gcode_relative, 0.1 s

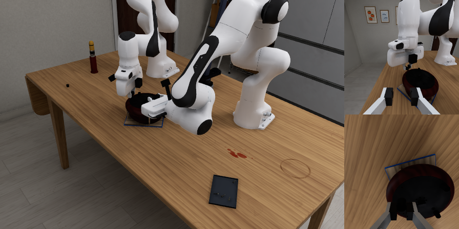R 498 -11 147, -2 1 -100, -87 -49 1, 14. L 530 205 229, 0 -100 -1, -100 0 0, 27. Camera 1236 1090 859, -57 -63 -53, -75 66 3

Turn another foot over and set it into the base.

T1 G91 G1 X-0.7 Y-0.4 Z-6.6 A-0.1 B0.0 C0.7 S9.7
